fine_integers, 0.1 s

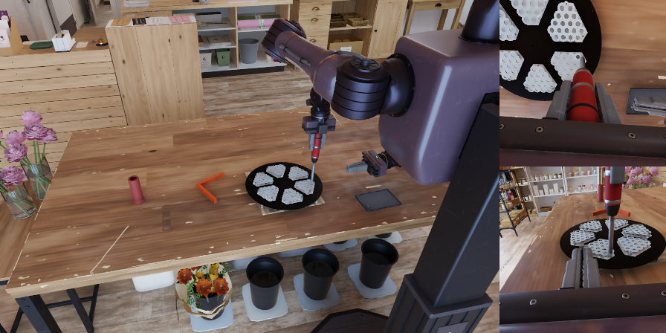R 450 -15 881, 0 99 -13, 100 0 0, 2. L 512 108 960, -1 0 -100, 0 -100 0, 29. Base. Camera -520 563 1644, 80 -16 -58, -20 -98 -1
45048,-1477,88059,-13018,-13017,-11492,167,51189,10788,95953,-31366,38,88,2921,0,0,0

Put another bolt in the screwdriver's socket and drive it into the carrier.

45076,-1475,88049,-13021,-13015,-11488,0,51180,10757,95615,-31399,59,52,30,-2,2,0
